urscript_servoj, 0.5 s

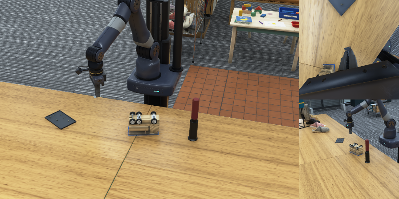R joints 17 34 82 0 64 36, 505 -138 144, -1 -1 -100, -80 -61 1, 5. Torso joints 430. Base. Camera 2003 548 1120, -82 -23 -53, -27 96 1
servoj([0.2985, 0.5913, 1.4398, -0.0063, 1.1128, 0.6265])
rq_move(244)
set_torso([0.430])
set_base([0.000, 0.000, 0.0000])

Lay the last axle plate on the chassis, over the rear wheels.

servoj([0.0485, 0.6330, 1.3870, -0.0015, 1.1257, 0.1331])
rq_move(255)
